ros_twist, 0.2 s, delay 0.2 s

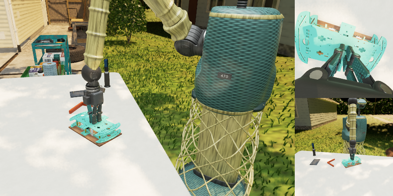R 490 -513 72, -1 1 -100, 20 98 1, 7. Base. Camera 1208 146 599, -81 -43 -40, -48 88 3

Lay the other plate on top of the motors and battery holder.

twist: {linear: {x: -0.001, y: -0.002, z: -0.005}, angular: {x: 0.00, y: 0.00, z: 0.00}}
gripper: {position: 0.000}
cmd_vel: {linear: {x: 0.000, y: 0.000}, angular: {z: 0.00}}
